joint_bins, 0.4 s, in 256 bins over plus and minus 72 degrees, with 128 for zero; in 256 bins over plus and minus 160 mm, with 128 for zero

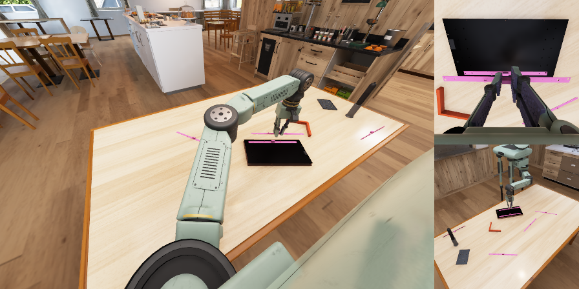R joints 32 99 87 57 84 97 120, 546 -574 119, 0 0 -100, 50 87 0, 17. Torso joints 603. Base. Head -30 45. Camera 226 -41 575, 61 -35 -71, -50 -87 0

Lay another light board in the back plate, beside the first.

129 126 129 127 129 126 128 24 128 128 128 128 128 128
